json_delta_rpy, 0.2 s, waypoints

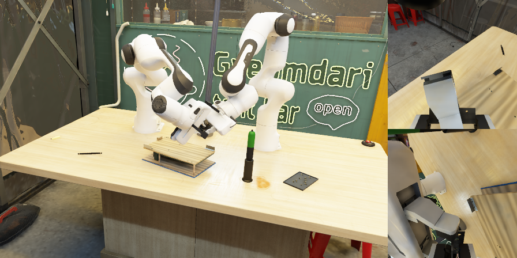R 502 107 225, -75 38 -54, 32 -51 -80, 15. L 489 119 221, 51 -68 -53, -75 -65 11, 49. Camera 1814 463 717, -90 -27 -34, -29 96 3

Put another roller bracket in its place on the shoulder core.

{"right": {"position": {"x": 0.1, "y": -0.1, "z": 0.0}, "grip": 0.15}, "left": {"position": {"x": 0.1, "y": -0.2, "z": 0.1}, "grip": 0.56}}
